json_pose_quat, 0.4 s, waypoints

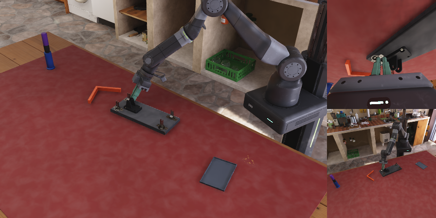R 624 -388 46, 48 -11 -87, 23 97 0, 6. Base. Camera 1177 883 971, -40 -71 -59, -87 49 0
{"arm": {"position": [0.624, -0.388, 0.046], "rotation": [0.253, 0.114, 0.960, -0.028], "gripper": 0.006}, "base": [0.000, 0.000, 0.000]}

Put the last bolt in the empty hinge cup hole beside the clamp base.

{"arm": {"position": [0.624, -0.388, 0.036], "rotation": [0.265, 0.113, 0.957, -0.030], "gripper": 0.000}}
